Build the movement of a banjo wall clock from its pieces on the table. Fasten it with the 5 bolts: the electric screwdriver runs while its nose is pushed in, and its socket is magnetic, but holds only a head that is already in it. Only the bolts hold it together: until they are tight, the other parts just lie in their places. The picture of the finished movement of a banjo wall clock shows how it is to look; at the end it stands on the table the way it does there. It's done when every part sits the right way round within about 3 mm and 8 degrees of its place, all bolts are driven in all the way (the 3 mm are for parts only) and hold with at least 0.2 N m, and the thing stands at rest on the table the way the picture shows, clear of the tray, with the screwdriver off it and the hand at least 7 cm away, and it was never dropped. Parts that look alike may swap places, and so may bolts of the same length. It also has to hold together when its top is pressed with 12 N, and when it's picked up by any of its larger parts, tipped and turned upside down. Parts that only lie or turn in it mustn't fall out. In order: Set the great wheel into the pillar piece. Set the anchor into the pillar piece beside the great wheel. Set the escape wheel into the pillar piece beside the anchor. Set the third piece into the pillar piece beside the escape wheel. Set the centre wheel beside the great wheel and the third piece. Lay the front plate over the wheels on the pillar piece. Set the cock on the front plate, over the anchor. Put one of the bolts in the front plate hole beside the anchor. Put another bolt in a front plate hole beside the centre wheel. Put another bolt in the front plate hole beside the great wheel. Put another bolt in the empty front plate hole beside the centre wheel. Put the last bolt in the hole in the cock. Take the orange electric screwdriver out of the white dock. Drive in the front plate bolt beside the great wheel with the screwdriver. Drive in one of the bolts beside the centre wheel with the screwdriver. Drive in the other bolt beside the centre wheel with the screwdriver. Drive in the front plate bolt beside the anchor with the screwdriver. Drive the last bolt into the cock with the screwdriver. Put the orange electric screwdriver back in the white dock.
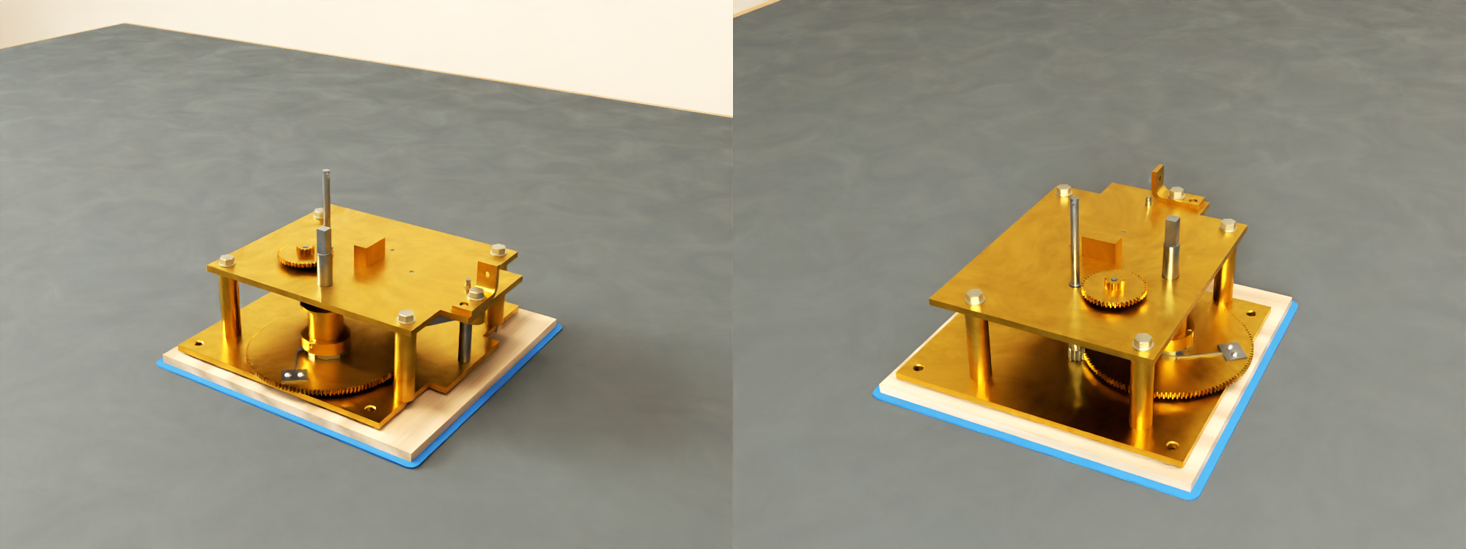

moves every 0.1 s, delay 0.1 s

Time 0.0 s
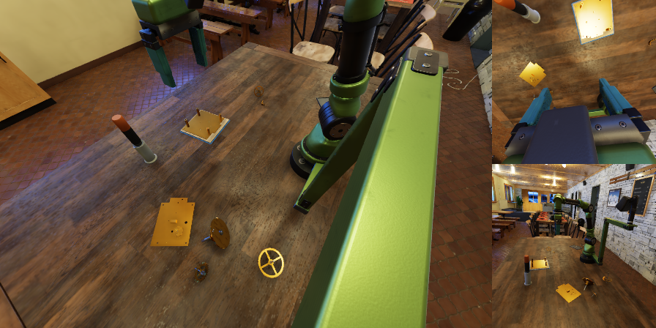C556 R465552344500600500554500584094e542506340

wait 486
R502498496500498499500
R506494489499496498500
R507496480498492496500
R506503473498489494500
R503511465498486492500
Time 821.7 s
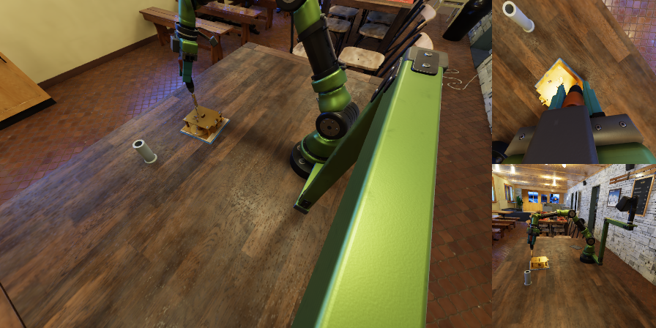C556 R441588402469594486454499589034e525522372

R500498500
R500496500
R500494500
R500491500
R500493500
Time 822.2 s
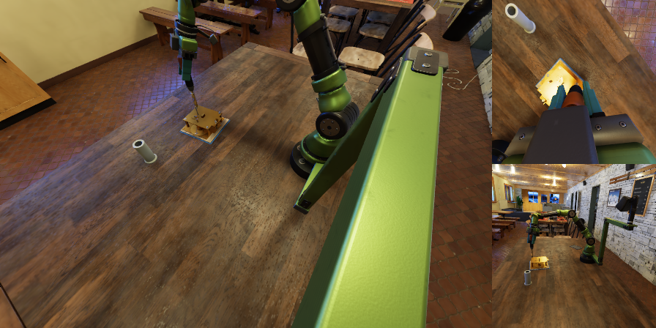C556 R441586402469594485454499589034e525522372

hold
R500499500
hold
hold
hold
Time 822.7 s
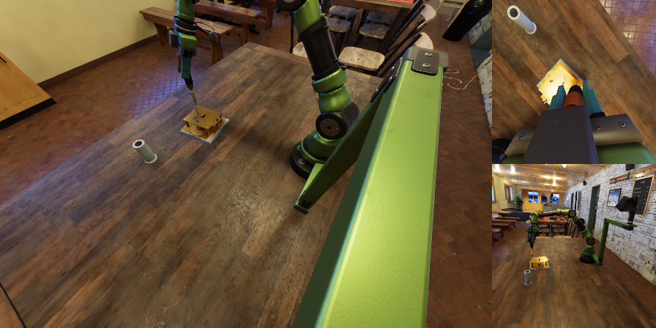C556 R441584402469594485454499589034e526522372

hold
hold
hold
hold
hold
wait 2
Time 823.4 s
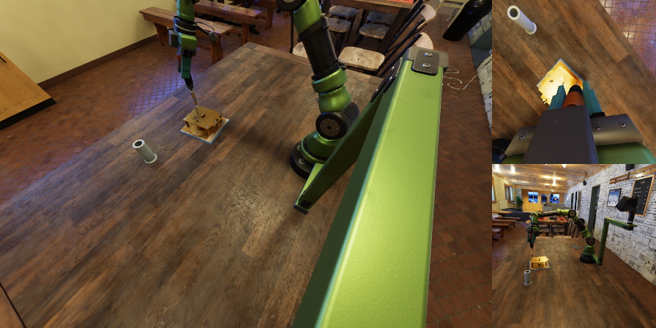C556 R441584402469594485454499589034e526522372

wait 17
R500501500
R500502500
R500502500
R500502500
R500503500
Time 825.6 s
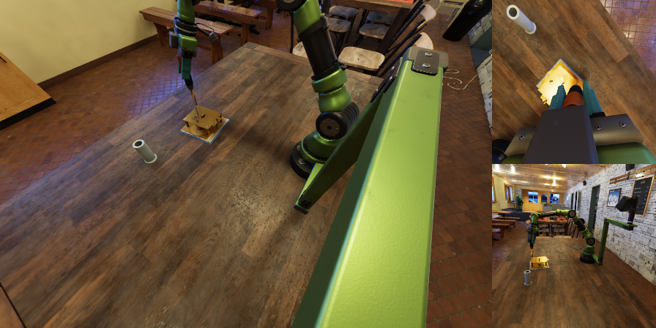C556 R441585402469594485454499589034e525522372

R500503500
R500503500
R500502500
R501502500
R500499500
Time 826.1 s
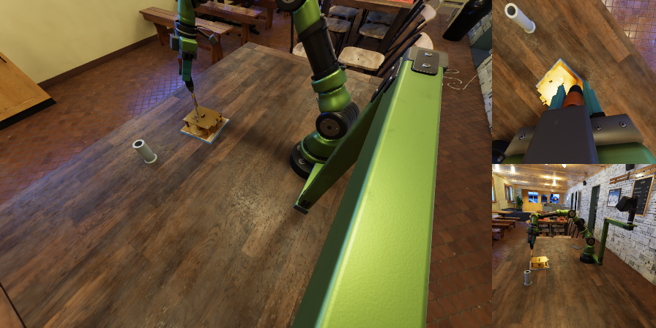C556 R441586402469594485454499589034e525522372

hold
hold
hold
hold
hold
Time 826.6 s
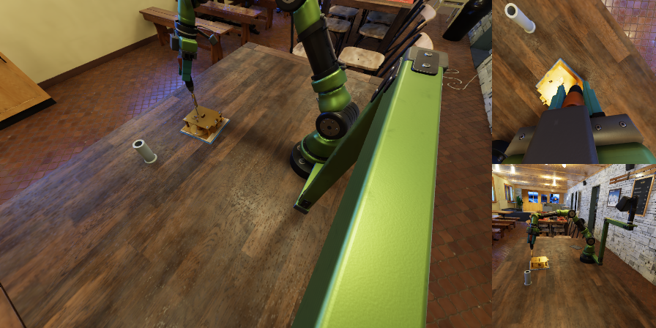C556 R441586402469594485454499589034e525522372

hold
hold
hold
hold
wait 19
R500501500
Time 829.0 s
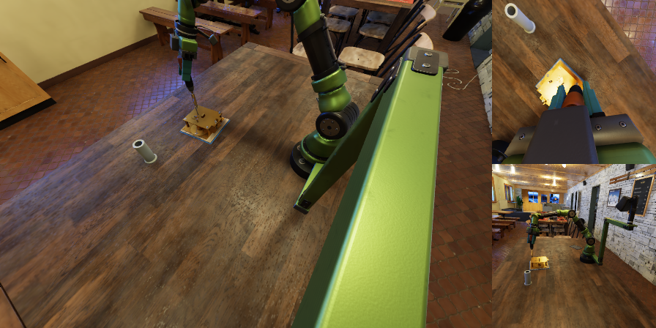C556 R441586402469594485454499589034e525522372

R500504500
R500506500
R500508500
R500507500
R500506500
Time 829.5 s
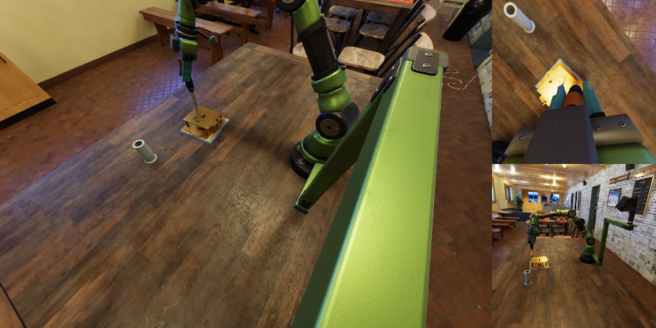C556 R441587402469594485454499589034e525522372

R500506500
hold
hold
hold
R500506500
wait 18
R499507500
hold
R500506500
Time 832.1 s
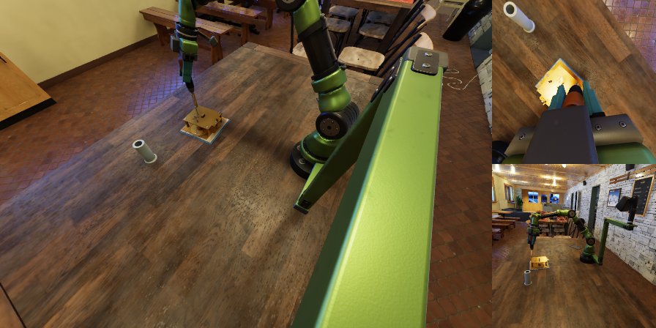C556 R441588402469594485454499589034e525522372

hold
hold
hold
R499507500
hold
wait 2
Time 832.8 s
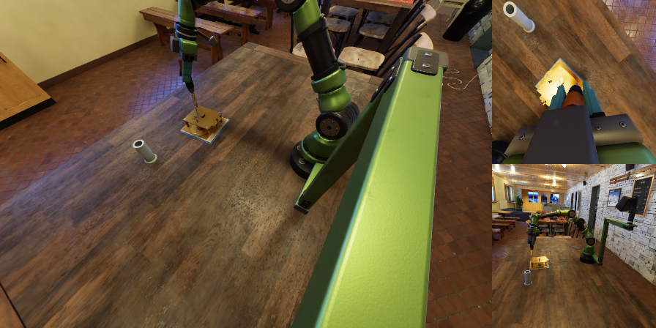C556 R441588402470594485454499589034e525523372

R500507500
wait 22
R500506500
R500502500
R500499500
R500496500
R500494501
R500492501
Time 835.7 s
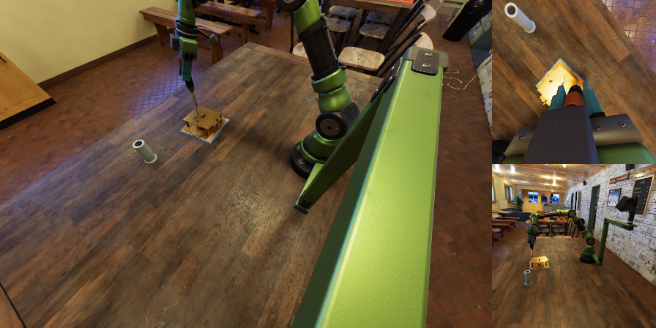C556 R441586402469594485454499589034e525522372

R501493500
R501496500
hold
R500499500
hold
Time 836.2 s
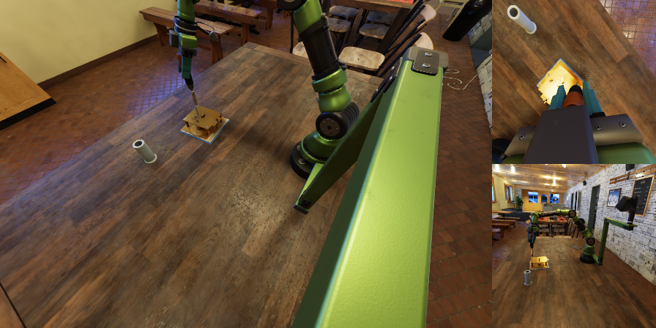C556 R441584402469594485454499589034e526522372

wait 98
R500500500
R500502500
R500503500
R501503500
R501503500
R500503500
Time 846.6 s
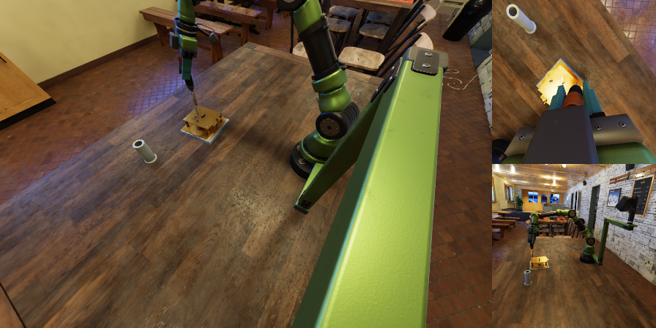C556 R441585402469594485454499589034e526522372

R500503500
R501503500
R501502500
R501503500
hold
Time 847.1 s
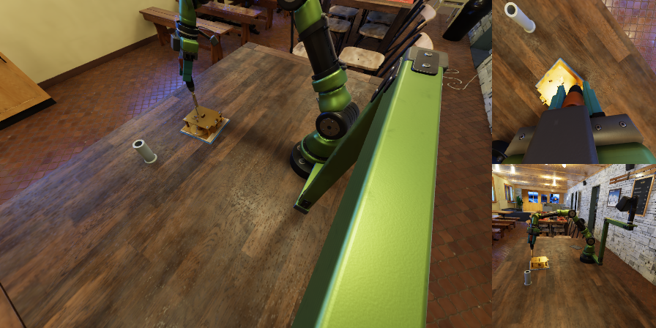C556 R441587402469594485454499589034e526522372

R500499500500500500500
hold
hold
hold
hold
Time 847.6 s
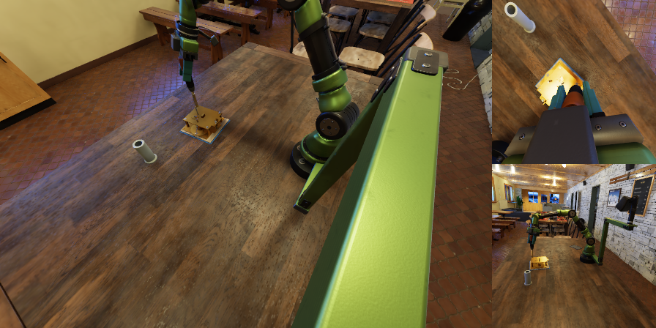C556 R441587402469594485454499589034e526522372

hold
hold
hold
hold
hold
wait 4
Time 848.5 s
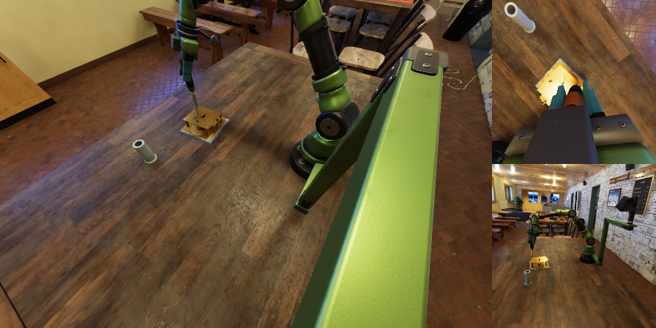C556 R441587402469594485454499589034e526522372

hold
hold
hold
hold
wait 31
R500500500
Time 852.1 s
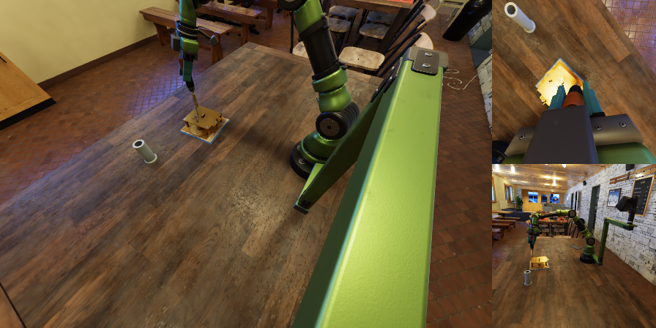C556 R441587402469594485454499589034e526522372

R500501500
R499501500
R500501500
R500501500
R500502500
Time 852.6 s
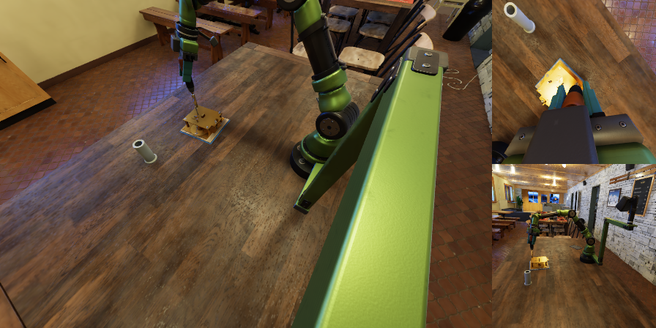C556 R441587402469594485454499589034e526522372

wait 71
R500503499
R500505499
R500506500
hold
R500505500
R500506500
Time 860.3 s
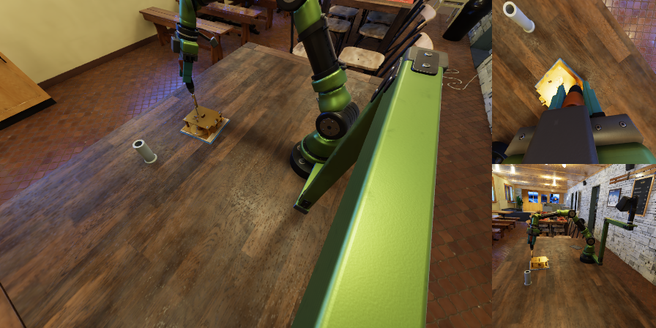C556 R441588402469594485454499589034e526522372

R500506500
R500506500
R500507500
hold
hold
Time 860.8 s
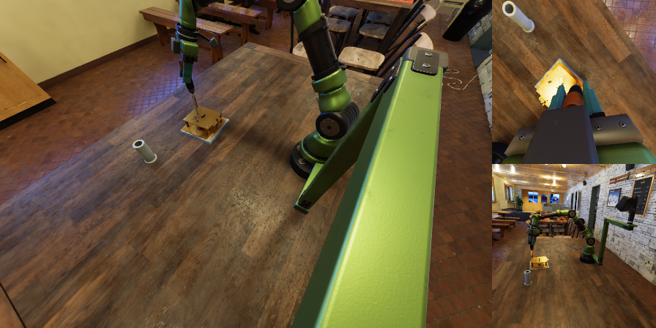C556 R441588402469594485454499589034e526522372

hold
hold
hold
R500507500
hold
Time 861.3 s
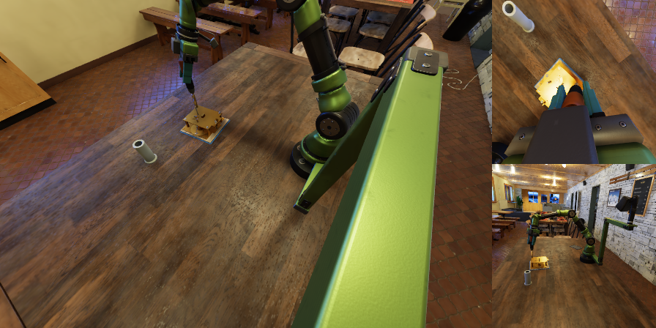C556 R441589402469594485454499589034e526522372

hold
R500507500
hold
R500507500
hold
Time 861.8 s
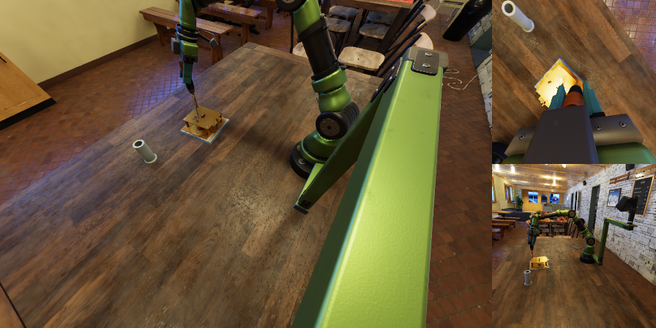C556 R441589402469594485454499589034e525522372

R500507500
hold
R500507500
hold
hold
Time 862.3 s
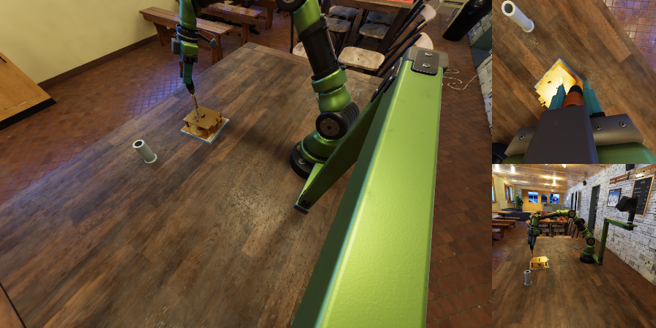C556 R441589402469594485454499589034e525522372

hold
R501507500
hold
hold
R500507500
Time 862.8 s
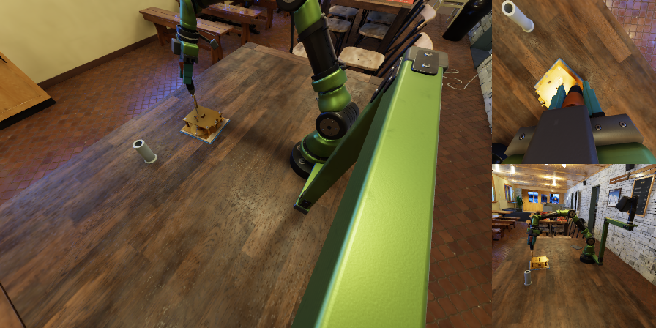C556 R441589402468594485454499589034e526522372

hold
hold
R501508500
hold
R501507500
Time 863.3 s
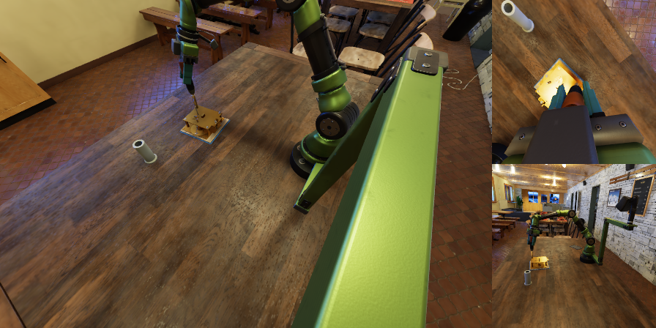C556 R441589402469594485454499589034e525522373

hold
R500507500
hold
hold
hold
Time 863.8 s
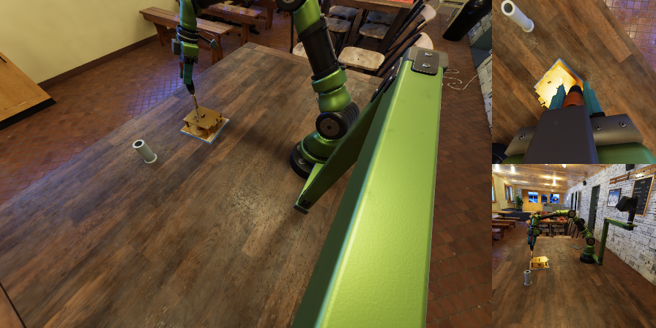C556 R441589402469594485454499589034e526522373

hold
hold
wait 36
R500505500
R500502500
R500495500
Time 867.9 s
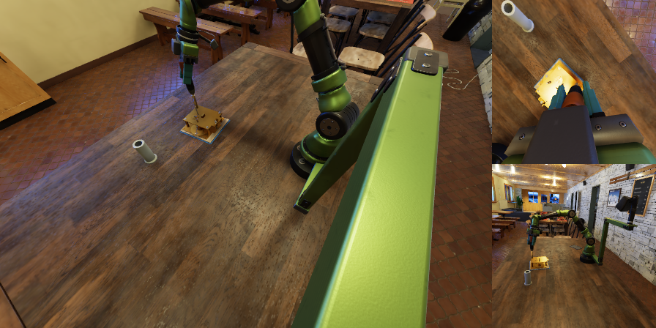C556 R441589402469594485454499589034e525522373

R501487500
R509484497
R522484491
R532492487
R537495486
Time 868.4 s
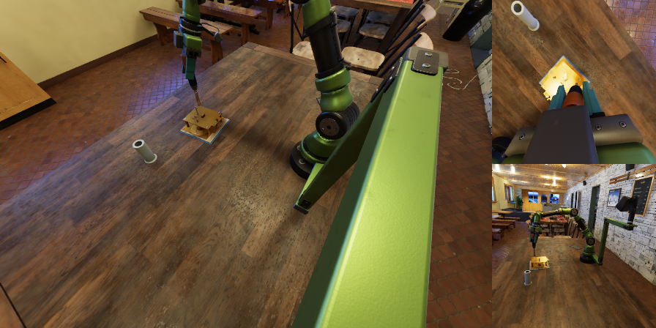C556 R445584400469594485454499589034e530519370

R538497486499500499500
R536497487
R531498489
R524501492
R515503495
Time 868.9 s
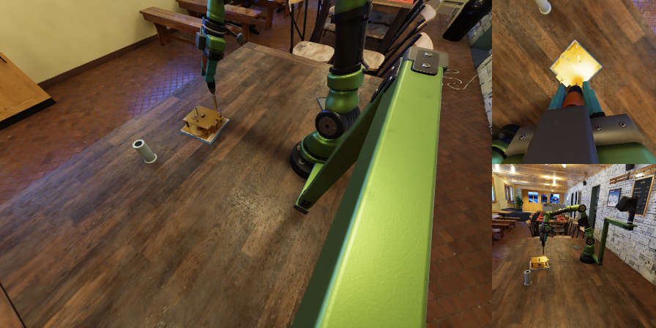C556 R465582393469594485454499589034e544509360

R506503498
R501502500
hold
R500501500
hold
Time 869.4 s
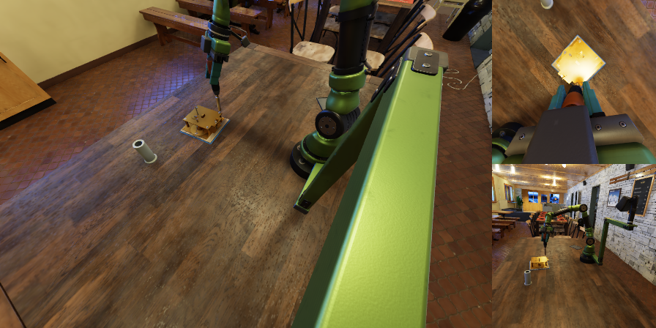C556 R468584392469594485454500589034e546508358

hold
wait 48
R499500500
R499501501
R499502501
R500502501
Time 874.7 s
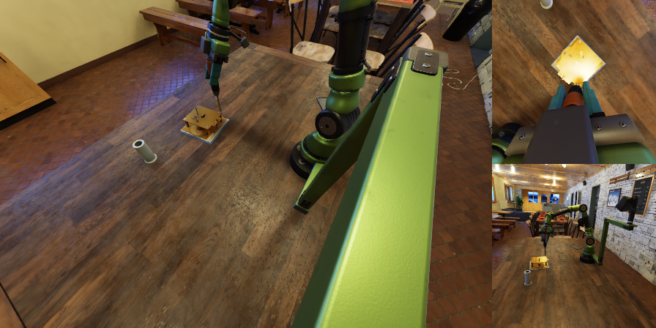C556 R468585392469594485454500589034e546508358

R500502500
R499502500
R499502501
R499502501
hold
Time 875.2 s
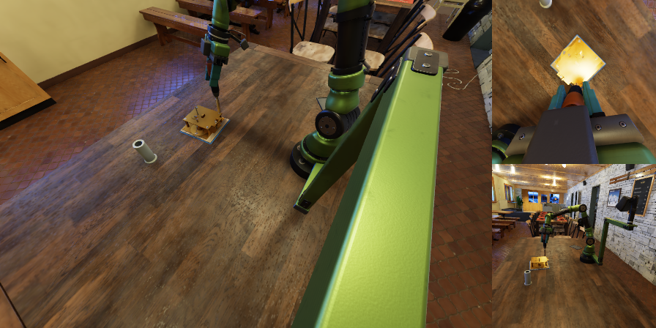C556 R467586393469594485454500589034e546508359

R500501500
R499502500
R499502501
R499502501500500501500
hold
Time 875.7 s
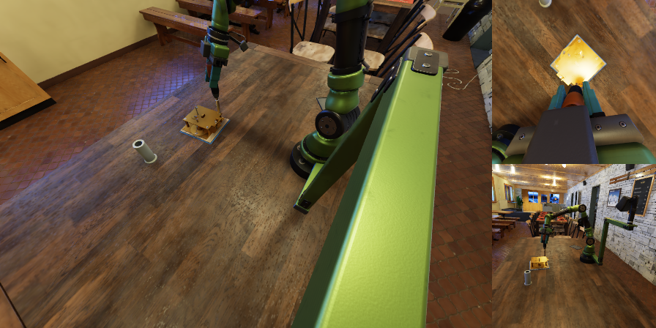C556 R467587393470594484454500589034e545509360

R500499500500500500500
hold
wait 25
R500501500
R500503500
R500505500
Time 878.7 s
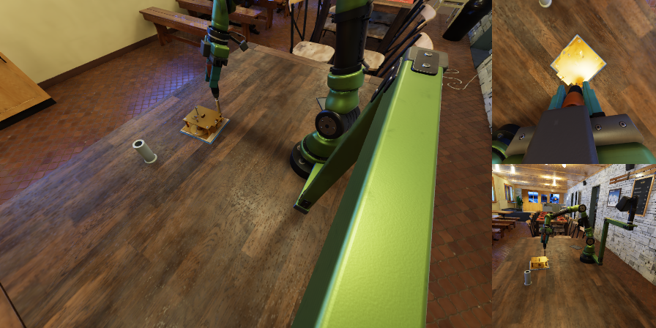C556 R467587393470594484454501589034e545509360

R500505500
R500505500
hold
R500505500
R500505500
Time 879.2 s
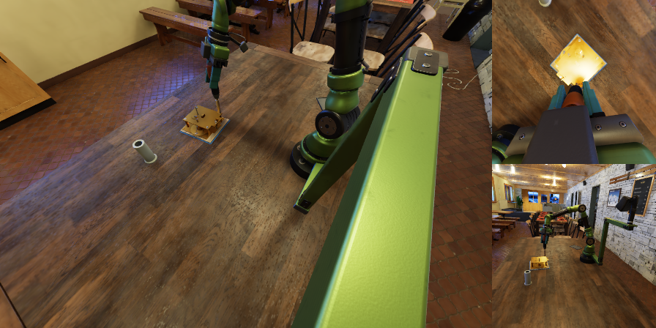C556 R467588393470594484454501589034e545509360

hold
R500505500
hold
R500506500
hold
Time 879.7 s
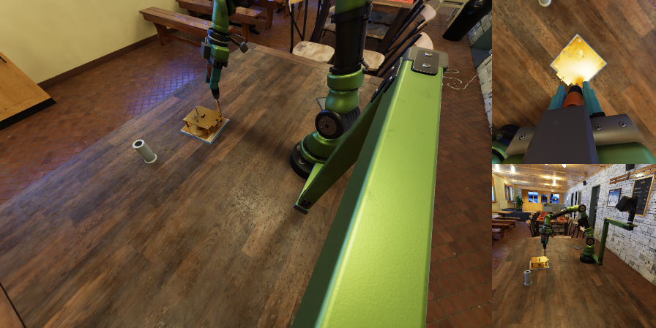C556 R467588393470594484454501589034e545509360

hold
R500506500
hold
R500506500
hold
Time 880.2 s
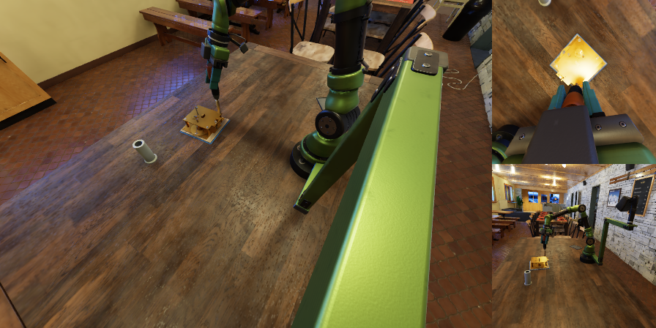C556 R467589393470594484454501589034e545509360

R500507500
hold
hold
R500506500
hold
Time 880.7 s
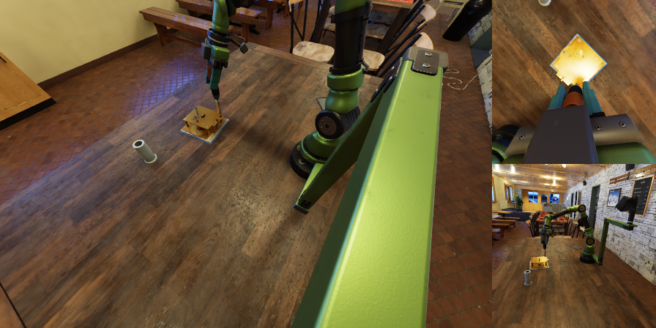C556 R467589393470594484454501589034e544509360

hold
hold
hold
R500506500
hold
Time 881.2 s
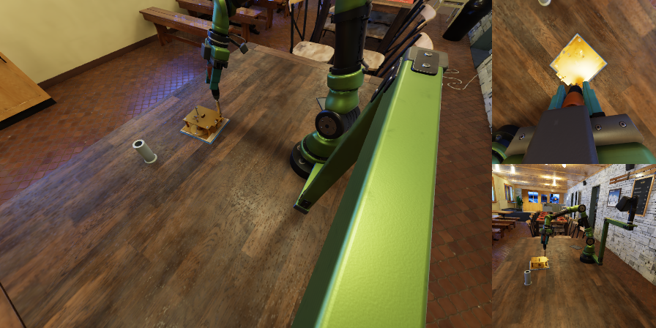C556 R467589393470594484454501589034e544509360

hold
hold
hold
hold
R500506500
